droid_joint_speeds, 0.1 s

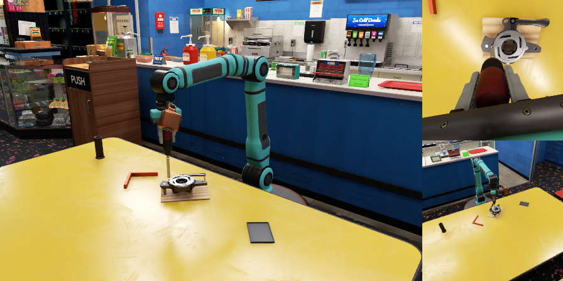R joints 18 3 93 0 85 -66, 656 -192 1003, 1 1 -100, -74 67 0, 37. Base. Camera 1694 491 1424, -85 -41 -33, -43 90 0

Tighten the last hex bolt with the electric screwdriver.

[0.00, 0.00, 0.06, 0.00, -0.06, 0.00, 0.76, 0.000, 0.000, 0.00]
